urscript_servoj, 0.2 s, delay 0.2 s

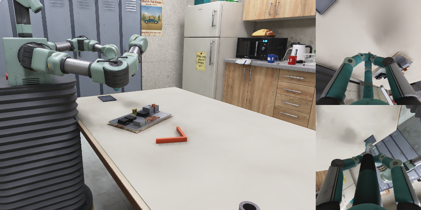R joints 76 49 -58 104 -89 84 95, 486 -104 245, 1 78 -63, -42 58 70, 27, tips 0 -23 146, 19 10 146, -18 9 146. L joints 99 32 -103 102 -99 77 42, 498 77 111, 0 -29 -96, 100 -4 1, 0, tips 0 4 146, 4 -2 146, -6 -4 147. Torso joints 275. Base. Camera -12 -1334 421, 48 83 -27, 87 -50 1
servoj([1.3289, 0.8482, -1.0198, 1.8239, -1.5480, 1.4600, 1.6584]) # right
rq_move(207) # right
set_thumb([0.000, -0.023, 0.146]) # right
set_index([0.019, 0.010, 0.146]) # right
set_middle([-0.018, 0.009, 0.146]) # right
servoj([1.7251, 0.5671, -1.7958, 1.7745, -1.7341, 1.3392, 0.7295]) # left
rq_move(255) # left
set_thumb([0.000, 0.004, 0.146]) # left
set_index([0.004, -0.002, 0.146]) # left
set_middle([-0.006, -0.004, 0.147]) # left
set_torso([0.275])
set_base([0.000, 0.000, 0.0000])

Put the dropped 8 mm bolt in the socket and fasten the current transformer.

servoj([1.4001, 0.8086, -1.0742, 1.8293, -1.6186, 1.5112, 1.6911]) # right
rq_move(233) # right
set_thumb([-0.001, 0.008, 0.128]) # right
set_index([-0.013, -0.012, 0.121]) # right
set_middle([0.016, -0.016, 0.113]) # right
servoj([1.6132, 0.6629, -1.7065, 1.7969, -1.6383, 1.1689, 0.0514]) # left
rq_move(206) # left
set_thumb([0.000, -0.016, 0.133]) # left
set_index([-0.022, 0.013, 0.124]) # left
set_middle([0.021, 0.012, 0.125]) # left
set_base([0.000, 0.000, 0.0001])
